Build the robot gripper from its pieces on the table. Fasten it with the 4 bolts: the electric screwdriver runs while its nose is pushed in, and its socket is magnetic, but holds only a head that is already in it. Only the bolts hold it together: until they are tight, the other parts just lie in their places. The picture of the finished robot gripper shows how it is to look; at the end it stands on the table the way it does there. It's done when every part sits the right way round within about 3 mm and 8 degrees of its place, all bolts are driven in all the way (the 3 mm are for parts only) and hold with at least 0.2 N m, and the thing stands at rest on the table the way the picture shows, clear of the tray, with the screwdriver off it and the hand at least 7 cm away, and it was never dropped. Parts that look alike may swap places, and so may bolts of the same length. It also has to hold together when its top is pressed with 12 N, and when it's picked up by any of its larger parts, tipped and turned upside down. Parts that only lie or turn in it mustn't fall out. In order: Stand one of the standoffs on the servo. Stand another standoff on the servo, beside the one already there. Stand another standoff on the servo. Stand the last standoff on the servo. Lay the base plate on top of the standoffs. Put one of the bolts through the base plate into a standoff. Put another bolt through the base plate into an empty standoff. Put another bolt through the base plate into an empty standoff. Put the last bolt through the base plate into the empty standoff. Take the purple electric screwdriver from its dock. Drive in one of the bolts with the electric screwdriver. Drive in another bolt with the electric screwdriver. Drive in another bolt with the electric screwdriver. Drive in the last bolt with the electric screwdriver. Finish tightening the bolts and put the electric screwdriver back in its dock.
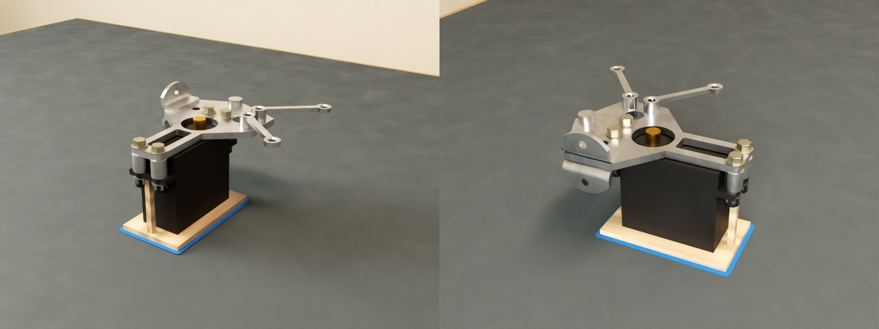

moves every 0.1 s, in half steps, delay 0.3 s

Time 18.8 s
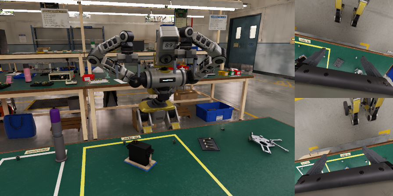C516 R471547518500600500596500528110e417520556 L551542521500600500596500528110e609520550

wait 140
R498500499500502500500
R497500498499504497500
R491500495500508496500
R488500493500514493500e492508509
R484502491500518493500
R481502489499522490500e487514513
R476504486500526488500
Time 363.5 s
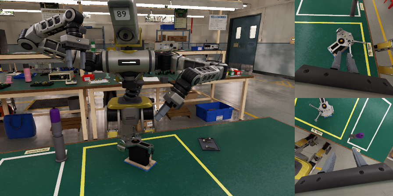C516 R422526458503597476442482421052e355496493 L510575432439578487493511599018e589535494

L607528528501514466500
L600534526502514464500
L597544524504512465500
L596552522503512467500
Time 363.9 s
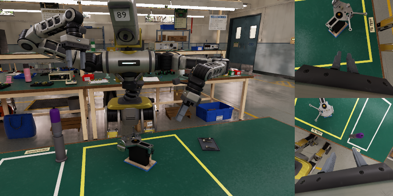C516 R422526458503597476442482421052e356496493 L533579438460591492505511599018e594530502

L591560519505514468500
L583568516505512468500e502504508
L562570509504510474500
L541566505502508480500
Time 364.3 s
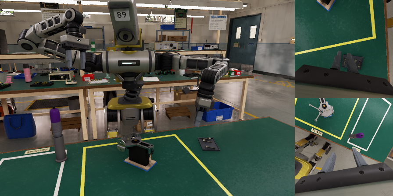C516 R422526458503597476442482421052e356496493 L554589443483598496517507598018e597530508

L519554504
L505538503
L501520503501500498500
L500506500
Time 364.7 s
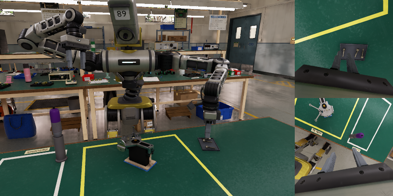C516 R422526458503597476442482421052e355496493 L566604445499600500524500597018e597532509

L500500500500500500500
hold
hold
hold
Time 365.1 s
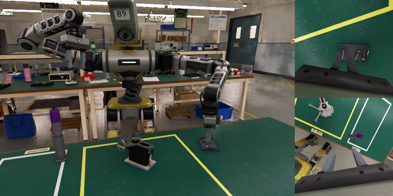C516 R422526458503597476442482421052e355496493 L567607446500600500524500597018e597534508

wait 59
L498502499
L499510497500498500500
L500520496500496500500
L501530498500496500500
L502532501
L502528501
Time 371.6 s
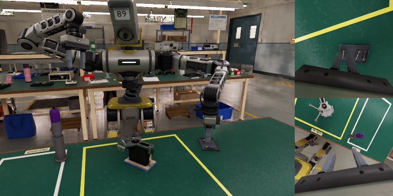C516 R422526458503597476442482421052e355496493 L566608445500600500524500597018e596534508

L500522500
hold
hold
L500500500
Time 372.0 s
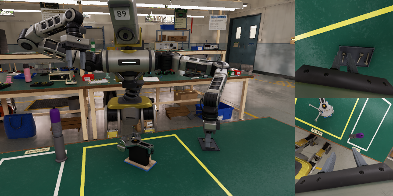C516 R422526458503597476442482421052e355496493 L567614445500600500522500598018e596536507

hold
L500500500500498500500
hold
hold
hold
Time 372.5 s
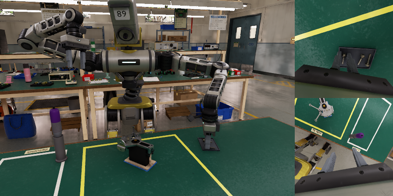C516 R422526458503597476442482421052e355496493 L567616445500600500522500598018e596537507

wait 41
L499502502
L499504502500500500492
L501504503
hold
hold
hold
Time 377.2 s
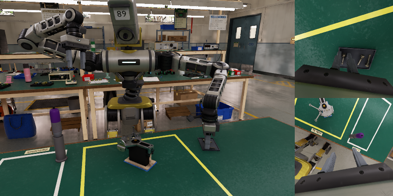C516 R422526458503597476442482421052e355496493 L566616445500600500521500598018e596537507

L500502500500500500495
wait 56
L500498500
L499484502
L497466501499500502500
L486450496497498512500
L470436487496496523500
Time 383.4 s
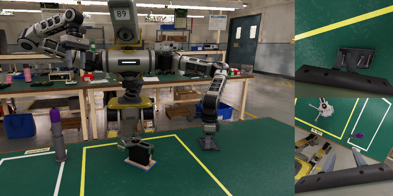C516 R422526458503597476442482421052e355496493 L567616446500600500521500598014e596537507

L451424473496492535500
L432418462495490544500
L419420457494488550500e496490486
L411428455493488552500
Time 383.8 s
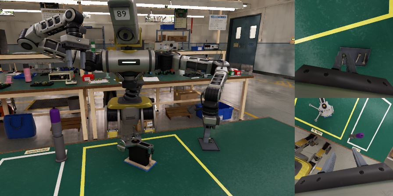C516 R422526458503597476442482421052e355496493 L563606445492600498520504598014e597534509

L406436451495490553500
L402444454496490554500
L399452450498490555500
L400460446497490556500
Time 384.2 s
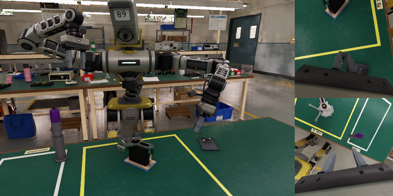C516 R422526458503597476442482421052e356496493 L547589436459591492508513599014e596532507

L399466443498490559500
L400472446500490560500
L405490449500492563500
L416508453500494560500
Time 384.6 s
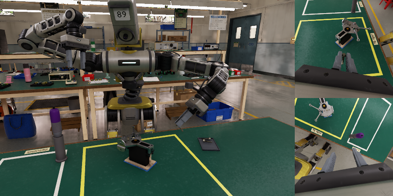C516 R422526458503597476442482421052e356496493 L525578425427567486496516599014e592538499

L438530464501496549500e441576474
L460544477501498538500
L478548490500498521500
L489540498
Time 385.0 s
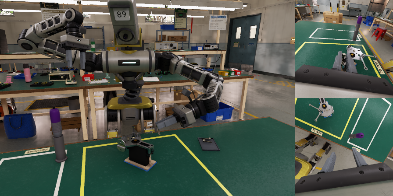C516 R422526458503597476442482421052e356496493 L505576414406529482484511598014e582552491

L496522502
hold
hold
hold
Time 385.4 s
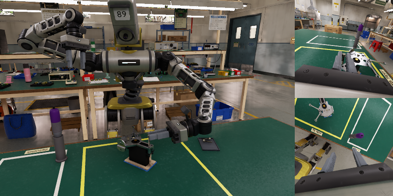C516 R422526458503597476442482421052e355496493 L499584411403512481481507598014e573562489

hold
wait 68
L501500503501500503500
L500502504
L500502504502500501500
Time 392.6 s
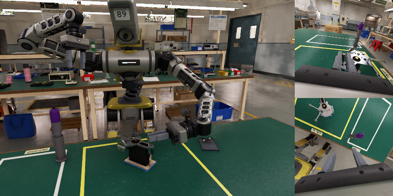C516 R422526458503597476442482421052e355496493 L499585411403512481481507598014e573563489

hold
hold
hold
hold
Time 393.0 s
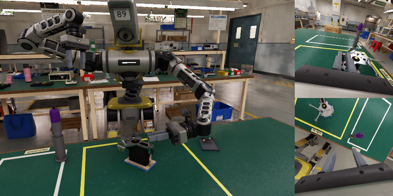C516 R422526458503597476442482421052e355496493 L499586412403511481481506598014e573563490

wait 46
L499502502
L499504502
L500506500
L501506498
L498506499
L500508500
L500510500
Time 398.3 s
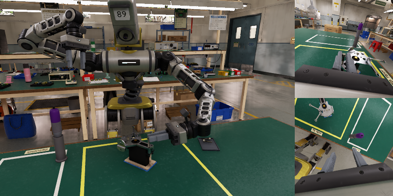C516 R422526458503597476442482421052e355496493 L499586412403512481481506598014e573564490

L500500500
hold
hold
hold
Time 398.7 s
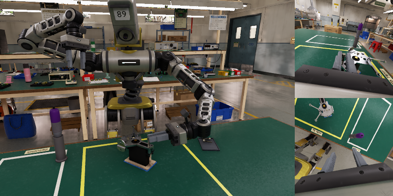C516 R422526458503597476442482421052e355496493 L499586412402510481481507598014e572564490

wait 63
L499502502
hold
L502502501
L503502499
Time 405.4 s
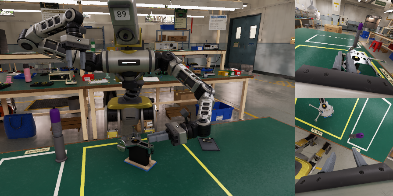C516 R422526458503597476442482421052e355496493 L499586412403511481481506598014e573564490

hold
hold
hold
hold
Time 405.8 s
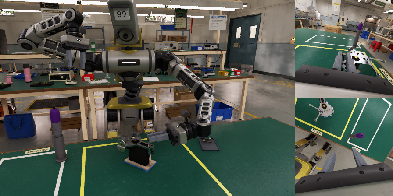C516 R422526458503597476442482421052e355496493 L499586412402511481481506598014e573564490

L500504500
L500506500
L500508500
L500500500500500500500
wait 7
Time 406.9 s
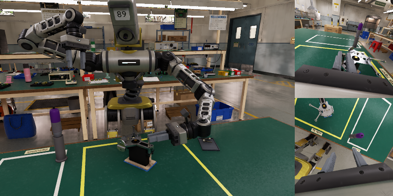C516 R422526458503597476442482421052e355496493 L499586412402511481481506598013e573564490

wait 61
L500502500
hold
L501502498
L502502497
hold
hold
L501504498
L500506500
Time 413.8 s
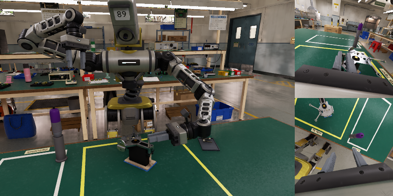C516 R422526458503597476442482421052e355496493 L499586412402511481481506598013e572564490

L500508500
L501508503
L499502502
hold
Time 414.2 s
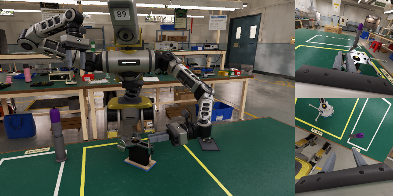C516 R422526458503597476442482421052e355496493 L499587411402511481481506598014e572564489

L498502499
hold
L501504498
L501506498
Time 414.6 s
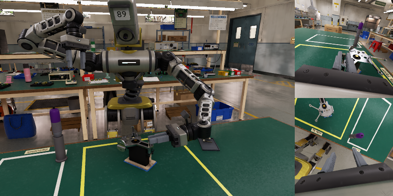C516 R422526458503597476442482421052e355496493 L499588411403511481481506598013e572564490

L500510500
L499514502
L500500500
L499500502
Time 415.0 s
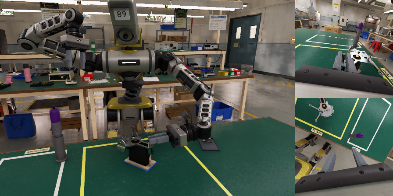C516 R422526458503597476442482421052e355496493 L499588411402510481481507598013e571565489

hold
hold
hold
hold
